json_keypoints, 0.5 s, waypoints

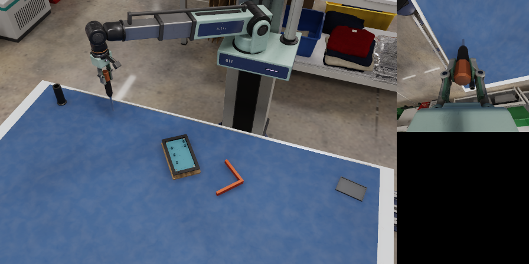R 514 -512 296, -1 1 -100, 95 -30 -2, 27. Base. Camera 1595 255 1390, -63 -21 -75, -32 95 1
{"arm": {"points": [515.8, -512.5, 415.8, 491.6, -504.7, 296.1, 536.6, -518.8, 295.4]}, "base": [0.0, 0.0, 0.000]}

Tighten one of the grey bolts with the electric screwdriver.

{"arm": {"points": [545.1, -312.9, 386.3, 534.2, -308.5, 266.5, 553.3, -314.5, 266.2]}}
